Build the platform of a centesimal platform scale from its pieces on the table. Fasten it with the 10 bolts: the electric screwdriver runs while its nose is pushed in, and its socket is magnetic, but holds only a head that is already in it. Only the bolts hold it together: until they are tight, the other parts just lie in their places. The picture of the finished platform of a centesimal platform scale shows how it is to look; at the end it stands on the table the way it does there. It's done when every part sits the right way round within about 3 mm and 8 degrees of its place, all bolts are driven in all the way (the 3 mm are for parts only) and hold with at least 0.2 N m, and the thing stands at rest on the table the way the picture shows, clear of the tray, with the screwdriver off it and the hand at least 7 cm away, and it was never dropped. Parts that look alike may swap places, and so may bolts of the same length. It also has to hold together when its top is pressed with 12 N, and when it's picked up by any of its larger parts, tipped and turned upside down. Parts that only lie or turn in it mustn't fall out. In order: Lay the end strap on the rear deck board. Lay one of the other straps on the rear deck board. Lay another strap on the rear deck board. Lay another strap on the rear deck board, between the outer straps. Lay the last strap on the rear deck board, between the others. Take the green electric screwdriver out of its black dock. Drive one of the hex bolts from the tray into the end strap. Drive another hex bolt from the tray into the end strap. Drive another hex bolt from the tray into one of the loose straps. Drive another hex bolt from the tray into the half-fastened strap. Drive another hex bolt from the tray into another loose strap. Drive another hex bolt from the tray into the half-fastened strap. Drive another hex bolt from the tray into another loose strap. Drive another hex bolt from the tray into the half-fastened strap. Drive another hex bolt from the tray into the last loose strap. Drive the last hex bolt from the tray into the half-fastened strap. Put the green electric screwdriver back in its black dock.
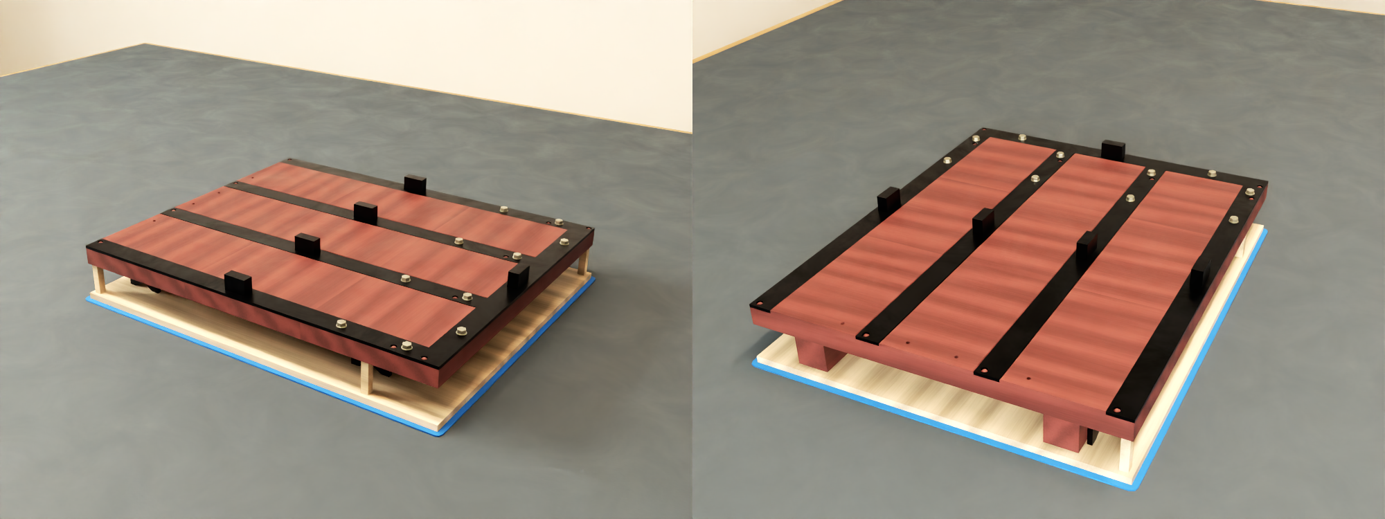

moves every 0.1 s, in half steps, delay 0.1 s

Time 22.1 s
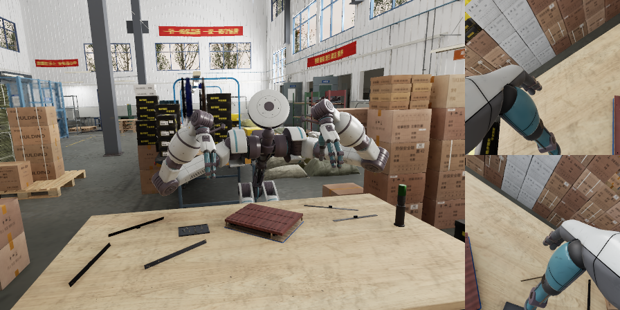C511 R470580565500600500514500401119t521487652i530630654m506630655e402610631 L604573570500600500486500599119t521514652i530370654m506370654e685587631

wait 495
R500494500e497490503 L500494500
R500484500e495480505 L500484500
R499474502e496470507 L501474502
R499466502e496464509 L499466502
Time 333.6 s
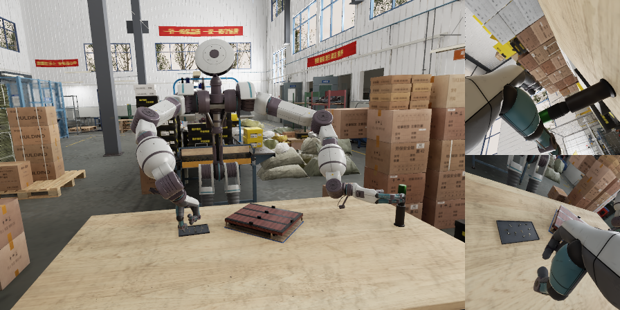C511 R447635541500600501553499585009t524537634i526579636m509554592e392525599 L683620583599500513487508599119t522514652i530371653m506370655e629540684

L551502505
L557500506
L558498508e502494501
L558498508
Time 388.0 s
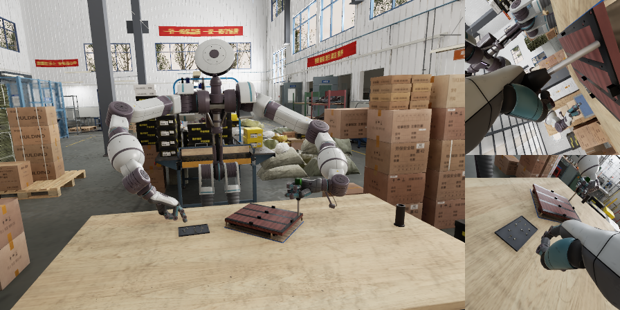C511 R423634547500600500592500540000t544595617i540637650m508550580e356518613 L559611580414503449551506414000t547424628i529451582m507451581e622554680

hold
L503510503
L503510503m500492492
hold
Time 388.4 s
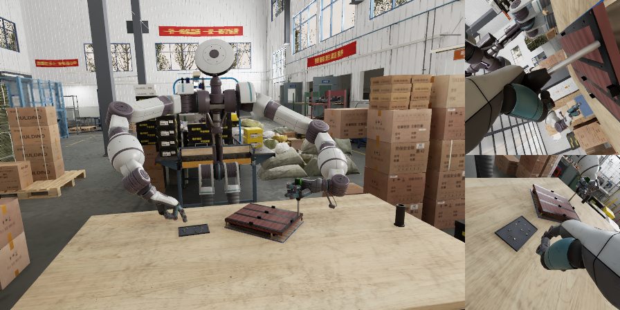C511 R423634547500600500592500540000t544595617i540637650m508550580e356518613 L559612580414503449551506414000t547424628i529451582m508451582e622554680

hold
L502512501
hold
hold
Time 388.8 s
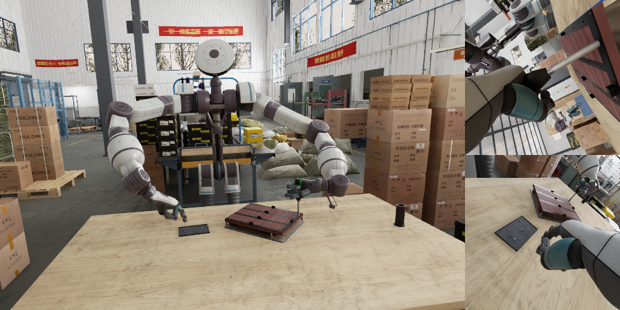C511 R423634547500600500592500540000t544595617i540637650m508550580e356518613 L559612580414503449551506414000t547424628i529451582m508451581e621554680

L501510504i502491490
hold
hold
hold
hold
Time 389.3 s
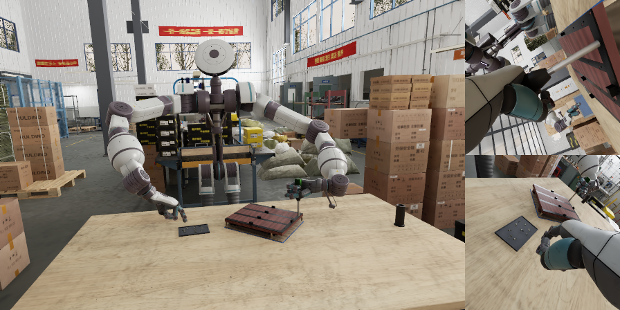C511 R423634547500600500592500540000t544595617i540637650m508550580e356518613 L559612580414503449551506414000t547424628i530451582m508451581e622554680

Le456612547
hold
hold
hold
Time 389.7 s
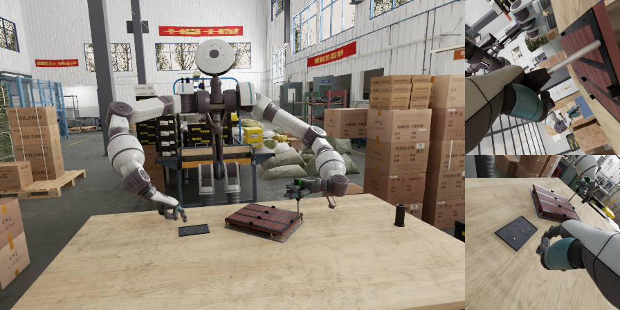C511 R423635547500600500592500540000t544595617i540637650m508550580e356518613 L559612580414503449551506414000t547424628i530451582m508451581e618563684

hold
hold
hold
hold
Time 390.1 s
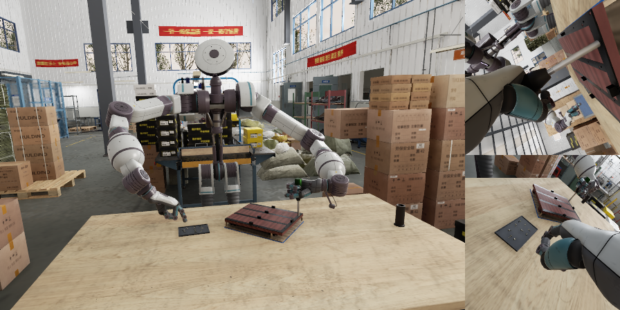C511 R423634547500600500592500540000t544595617i540637650m508550580e356518613 L559612580414503449551506414000t547424628i530451582m508451581e617567686

hold
hold
Li501491490
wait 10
Lm500492492
hold
hold
hold
Li501491489
hold
hold
hold
hold
hold
Lm501492492
hold
hold
hold
hold
hold
Li502492489
hold
hold
hold
Lm500492492
hold
hold
hold
hold
hold
hold
hold
Li501491490
hold
hold
hold
hold
hold
hold
hold
L499494502
R500500500 L495474503498500501500
L478460504497502495500
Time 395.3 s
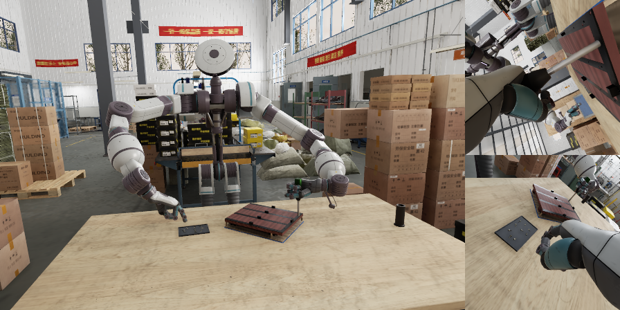C511 R423634547500600500592500540000t544595617i540637650m508550580e356518613 L559611580414503449551506414000t547424628i530451582m508451581e617567686

R498498501 L454450506492502486500
L420460509491504480500
R497504505 L397480510493504479500
R500506506502498499500 L381494510494504479500
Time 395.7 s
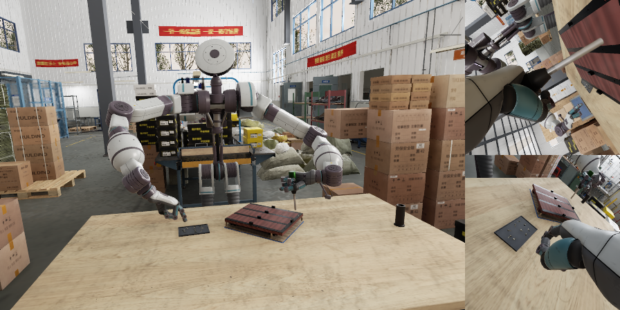C511 R423634547500600500592500540000t544595617i540637650m508550580e356517613 L550603581414507450550497413000t547424628i530451582m508451581e621562690

R500504506502496499500 L377498511494504479500e499496488
R500504508500496500500 L375500512495504481500
R501502510500496500500 L375502512495502481500
R501502512500496500500 L374504510495502481500
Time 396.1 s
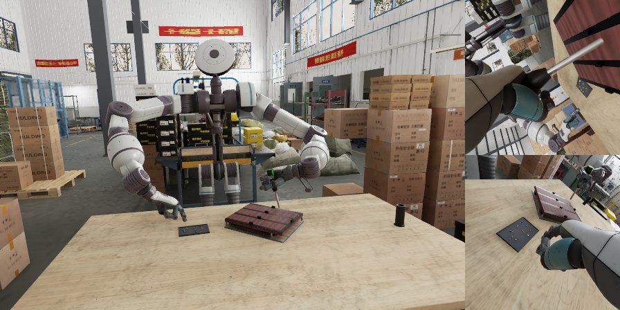C511 R423634548501600501591499541000t544595617i540637650m508550580e356518613 L527602582414515452547487413000t547424628i530451582m508451581e620562687

R499504513500496500500 L376508510495502481500
R498506515500496500500 L378512507493504481500e468506450
R498504515500494500500 L378514509493504481500
R499504513500494500500 L378512507495502483500
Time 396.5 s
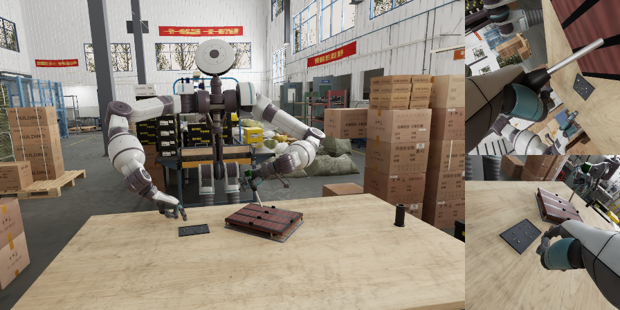C511 R423635551500600500590499544000t544595617i540637650m508550580e355517614 L498604585416524452542476413000t547424628i530451582m508451581e615565679

R498508515501494502500 L378516507495502483500
R498508515501494502500 L377518505495502481500m499491492
R499506513500494500500 L378518507495502481500e443498426
R498510515502494499500 L378522509493502481500
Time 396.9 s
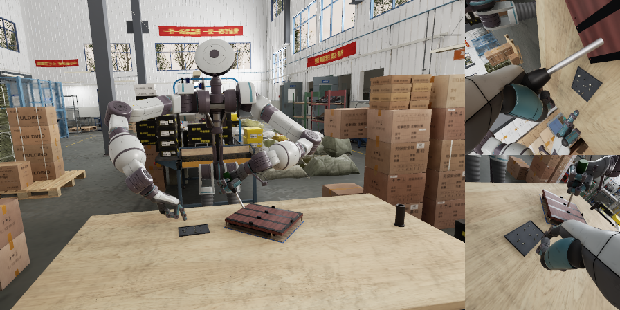C511 R423636554500600500588500548000t544595617i540637650m508550580e354517614 L472607586418531452537467414000t547424628i530451582m508451581e605567666

R498512517502494499500e501500498 L378526509493502481500
R500512515500494500500 L378528507495502481500
R500512515500494500500 L377530505495502481500m500492492
R500516516500494500500 L377532505493502481500
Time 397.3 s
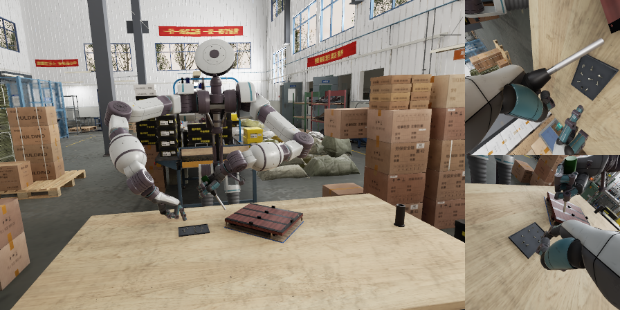C511 R423637557500600501586500552000t544595617i540637650m508550580e354517614 L450612587421537452532459415000t547424628i530451582m507451581e589568651

R500518516500494500500 L380536507493502481500m501492492
R500520516500494500500 L383540510493502479500e393492437
R500518516500494500500 L387540509493502479500
R500520516500494500500 L389546508493502479500
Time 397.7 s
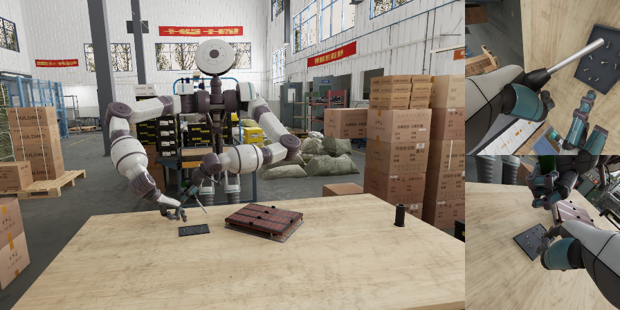C511 R423641560500600501583500556000t544595617i540637650m508550580e354519614 L422621588425544451524450417000t547424628i530451582m508451581e568568637

R501522518500494500500 L389556510492502477500
R502522516500494500500 L401562509490502478500
R502518514500494500500 L417564507490502478500
R501514512 L448562507493502481500
